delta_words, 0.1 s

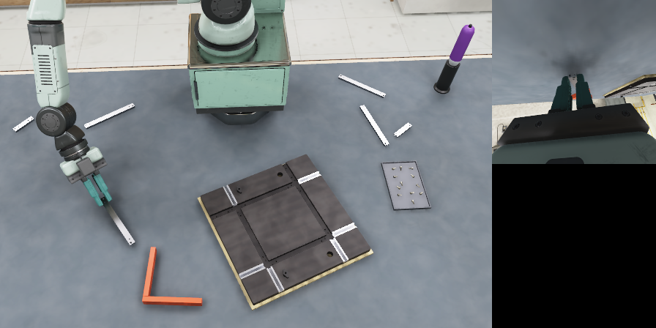R -356 1035 639, 40 75 -52, 80 0 60, 14. Camera 1071, 0 81 58, 100 0 0

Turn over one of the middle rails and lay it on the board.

R right 2 up 23 near 2 tipaway 6 tipleft 4 close 3
